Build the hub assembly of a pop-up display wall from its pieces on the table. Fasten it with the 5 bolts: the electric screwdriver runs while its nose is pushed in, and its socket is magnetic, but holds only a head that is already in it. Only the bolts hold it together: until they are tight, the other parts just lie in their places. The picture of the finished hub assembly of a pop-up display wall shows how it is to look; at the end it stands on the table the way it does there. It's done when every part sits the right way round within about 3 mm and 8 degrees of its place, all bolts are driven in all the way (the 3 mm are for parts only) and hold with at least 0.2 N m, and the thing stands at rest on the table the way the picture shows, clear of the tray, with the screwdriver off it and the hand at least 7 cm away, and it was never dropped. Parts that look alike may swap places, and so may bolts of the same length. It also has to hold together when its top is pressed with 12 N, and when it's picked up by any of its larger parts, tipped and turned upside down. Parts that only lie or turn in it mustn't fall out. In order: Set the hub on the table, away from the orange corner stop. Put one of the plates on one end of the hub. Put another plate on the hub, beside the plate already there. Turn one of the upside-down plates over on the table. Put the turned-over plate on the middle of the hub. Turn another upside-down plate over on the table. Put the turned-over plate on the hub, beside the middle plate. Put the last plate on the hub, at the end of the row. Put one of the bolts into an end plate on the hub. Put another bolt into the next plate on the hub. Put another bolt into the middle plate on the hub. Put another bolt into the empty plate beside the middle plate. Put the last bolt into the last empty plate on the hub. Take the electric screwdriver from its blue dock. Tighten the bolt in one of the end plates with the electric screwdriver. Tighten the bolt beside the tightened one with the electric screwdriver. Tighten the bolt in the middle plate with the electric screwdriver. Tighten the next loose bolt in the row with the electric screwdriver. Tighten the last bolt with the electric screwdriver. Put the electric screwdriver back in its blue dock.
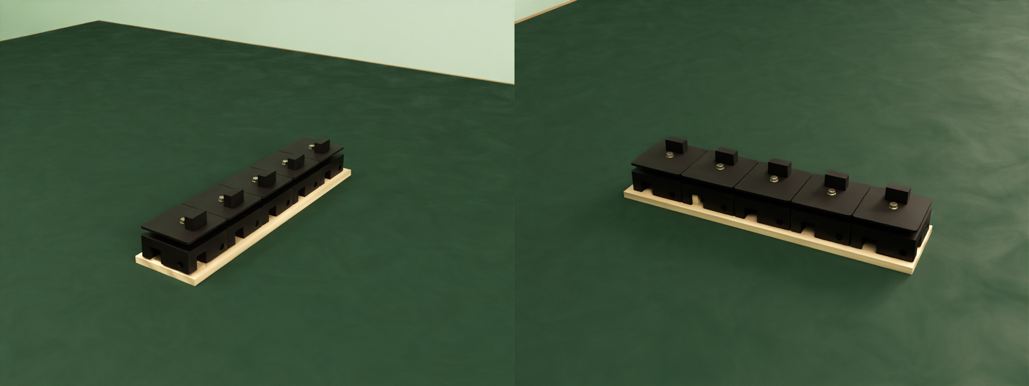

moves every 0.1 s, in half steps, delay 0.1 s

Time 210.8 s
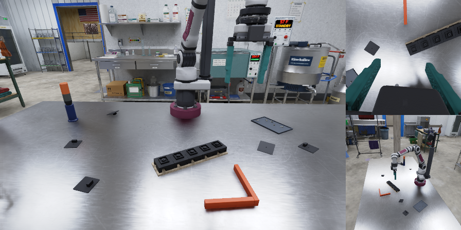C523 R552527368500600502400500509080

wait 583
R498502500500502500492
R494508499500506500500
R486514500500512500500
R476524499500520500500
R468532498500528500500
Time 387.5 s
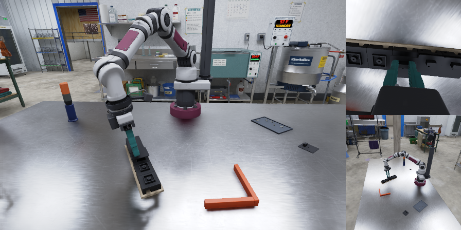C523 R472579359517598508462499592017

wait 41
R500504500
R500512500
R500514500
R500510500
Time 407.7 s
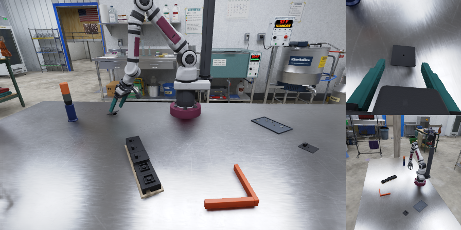C523 R426585465450583523543501590064

R496526501
R491520505500500502500
R491516507
R495508503
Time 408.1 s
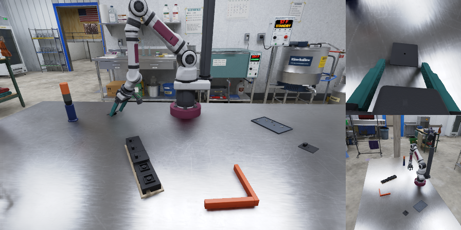C523 R424589465448582523542501591064

R498502500
hold
R498500500500500500497
R500500500500500500508
R500500500
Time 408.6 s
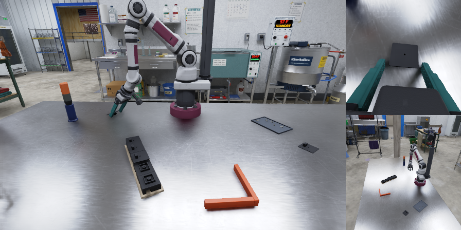C523 R424590466448582523542502591064

R500500500500500500497
hold
hold
R500500500500500500497
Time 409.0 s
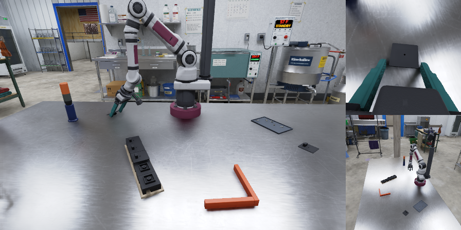C523 R424590466448582523542502591059

hold
R500500500500500500497
hold
R500500500500500500497
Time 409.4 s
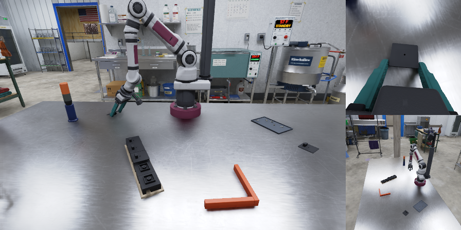C523 R424590466448582523543502591053

hold
R500500500500500500497
hold
hold
R500500500500500500496
R500500500500500500508
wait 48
R500492500
R500476500
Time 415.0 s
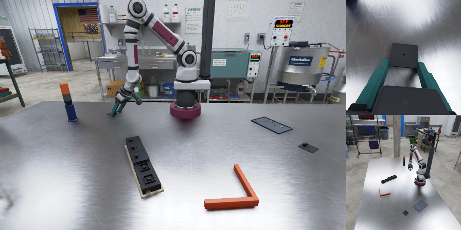C523 R424590466448582523542502591051

R500456498505498497500
R508440489511496491500
R517440478514496484500
R526464469512498471500
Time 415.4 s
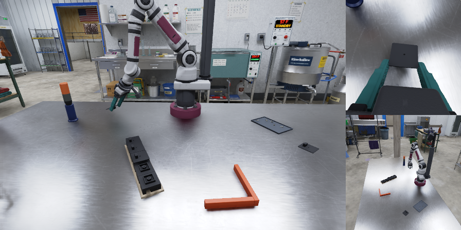C523 R426578464453584528540493591051

R532486460505500462500
R532496456497502461500
R533498454489504460500
R533498454485504460500
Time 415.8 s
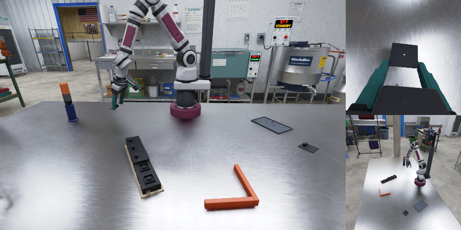C523 R432576455478593528539482590051

R533498452485504462500
R533500452483504461500
R533502452483504461500
R533500452481504463500
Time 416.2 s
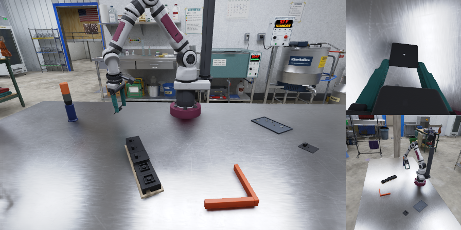C523 R438576446503598519536481591051

R535500454481504463500
R535500454481504463500
R535500454481504463500
R535500454481504463500
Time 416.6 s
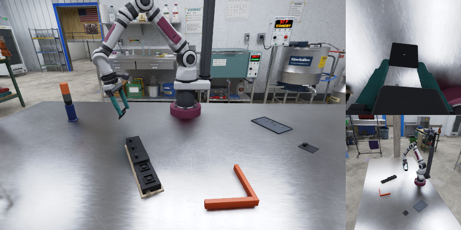C523 R446576435532595504534484593051

R534500456479504463500
R534500456479504463500
R536500457481504463500
R536502459481502463500
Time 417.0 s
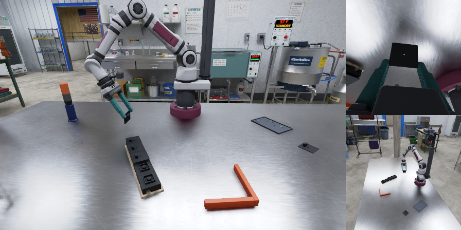C523 R452576427553585492533489594051

R534502458479504465500
R534502456481504465500
R534502458481504465500
R532502460481504465500
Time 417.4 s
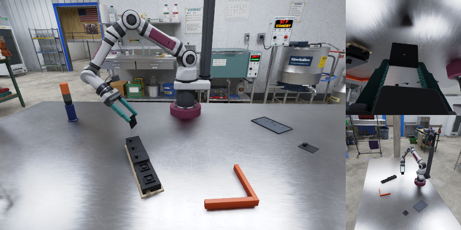C523 R459577418572567480532493594051

R529504464482504467500
R524510471485502474500
R515520480490502483500
R503530490
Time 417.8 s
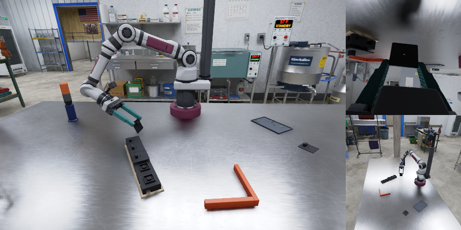C523 R464579411584547472533498594051

R492532501
R483528506
R479528507
R483530506
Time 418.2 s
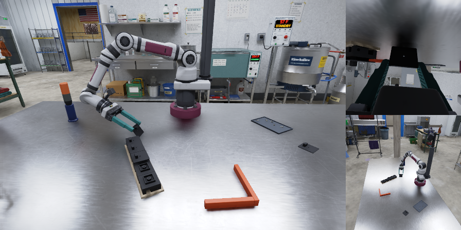C523 R461585412585545471533498594051

R487530506
R491526505
R494518501
R498510500500500500500
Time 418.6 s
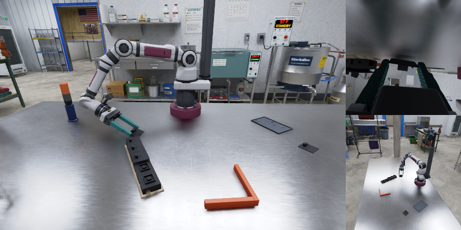C523 R459590412584545471534498594051

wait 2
R500500500
hold
R500500500500500500514
R500500500500500500510
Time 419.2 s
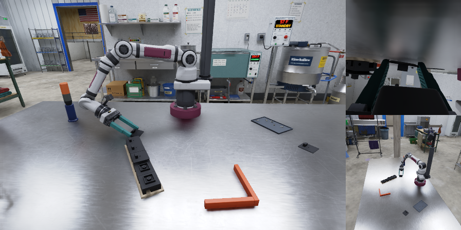C523 R459591412584545471534498594050

hold
hold
hold
hold
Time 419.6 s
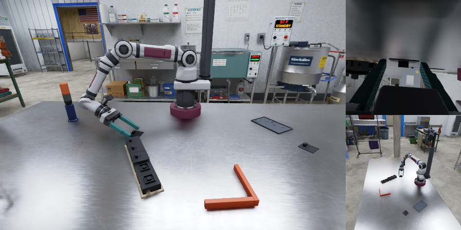C523 R459591412584545471534498594060

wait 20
R500498500
R500486500500500502500
R500472498501500504497
R500472498504500513508
R500480500507500521500
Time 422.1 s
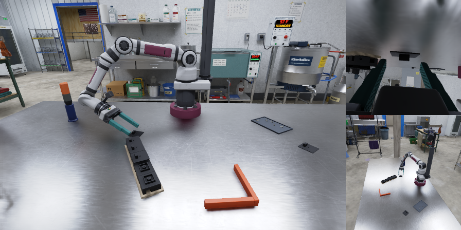C523 R459587412583548471534498594060

R500490500510500528497
R500496500512500532500
R500498500511500534500
R500498500511500534497
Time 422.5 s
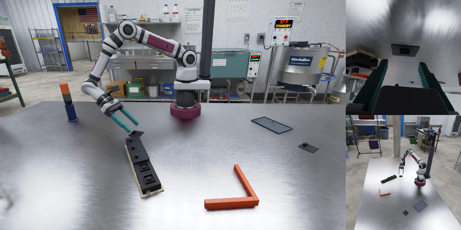C523 R459585412568569476535499594055

R500498500511498534500
R498498502511498534497
R498496502512500532500
R500496502512500532497
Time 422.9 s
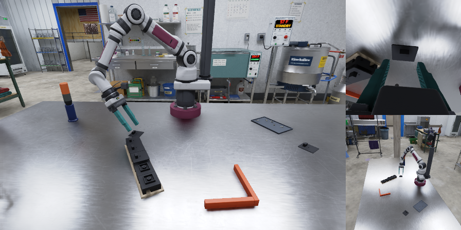C523 R459585412551584482534500594049

R500498502511500534500
R498498500511500534497
R498496500512500530500
R498496502511500526497
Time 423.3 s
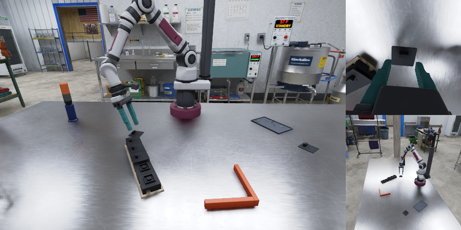C523 R459584412529595489534500594043

R498496502507500519500
R498498500504500513497
R500498498501500506500
R500500498500498502497
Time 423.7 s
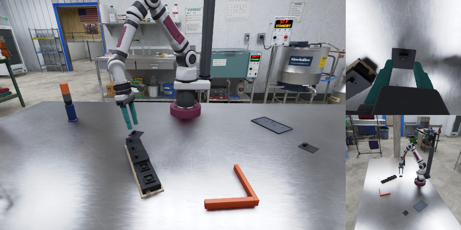C523 R459583412517598494534500594037

hold
R500500500500500500497
hold
hold
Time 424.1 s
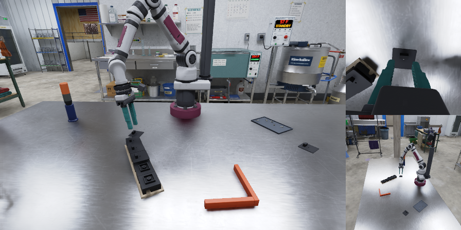C523 R459583412516598494534500594031

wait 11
R500506502
R498516502
R498524502
R499528504502502498500
R500526502
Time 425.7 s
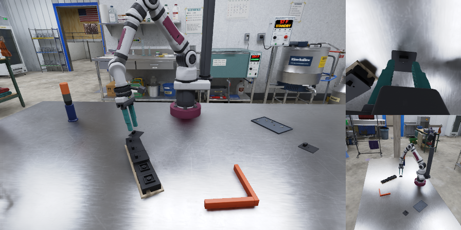C523 R459586412516598494534500594031

R500520500500500500500
R500512498
hold
R500500500
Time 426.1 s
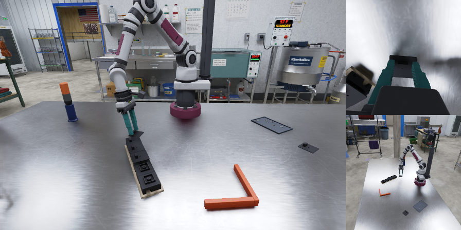C523 R459590413517598495535499594031

R500500500500500502496
hold
R500500500500500500496
R500500500500500498496
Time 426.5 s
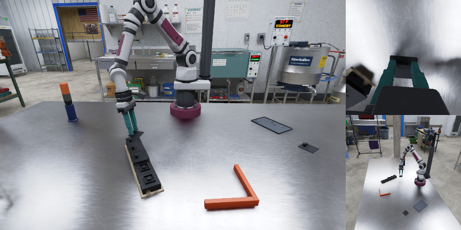C523 R459591413516599495535499594027

hold
R500500500500500500496
R500500500500500502496
hold
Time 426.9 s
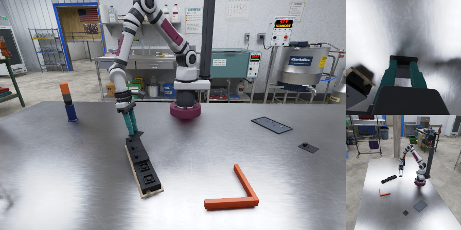C523 R459591413517598495535499594023

R500500500500500500496
hold
R500500500500500500496
hold
R500500500500500500496
